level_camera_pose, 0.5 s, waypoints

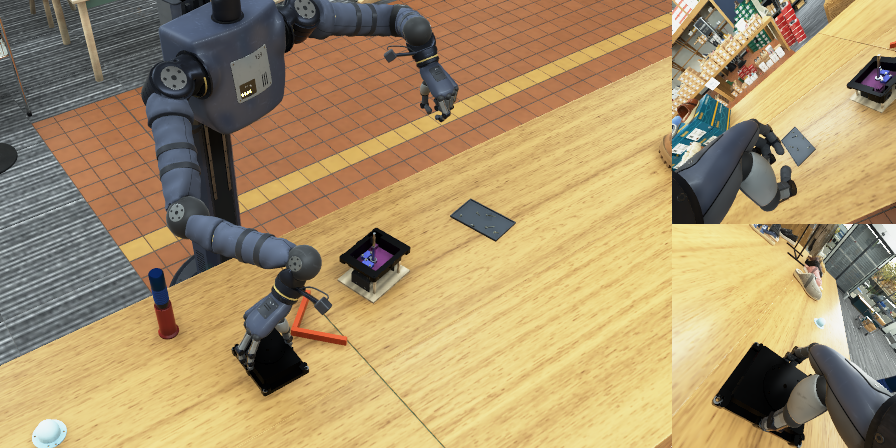R -150 1315 1049, 0 100 0, -83 0 -56, 84, tips 15 -1 126, 24 97 126, 6 98 125, -10 43 56, -22 42 51. L 246 1152 1680, 0 100 0, -58 0 81, 8, tips 17 -30 106, 18 -64 108, 6 -43 74, -10 -40 66, -21 -39 60. Base. Camera 1415, 0 67 74, 100 1 0
R463829512500600500417500444084t500500500i500500500m500500500r500500500l500500500 L561788670500600500442500581008t500500500i500500500m500500500r500500500l500500500 B500500500

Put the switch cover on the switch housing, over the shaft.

R487818530501600499463500407069t502545497i499474501m500478498l501500501 L561788670500600500442500581007t500499500
